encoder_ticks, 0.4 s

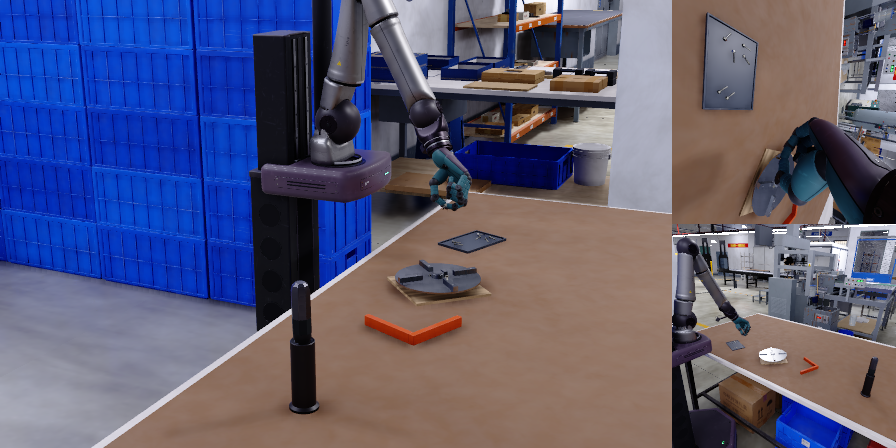R joints 0 12 -5 139 79 -17 -122, 387 -108 121, -7 -63 -77, 91 27 -31, 0, tips 18 39 106, 19 52 108, 7 44 71, -10 41 62, -21 39 57. Torso joints 631. Base. Camera 1054 -1987 682, -43 86 -29, 89 45 -1
2049,2184,1993,3625,2943,1858,664,0,18,39,106,19,52,108,7,44,71,-10,41,62,-21,39,57,631,0,0,2048

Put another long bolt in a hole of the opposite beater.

2005,2243,2001,3587,3060,1674,740,0,18,40,105,20,51,107,6,43,71,-10,41,62,-21,39,57,631,0,0,2048
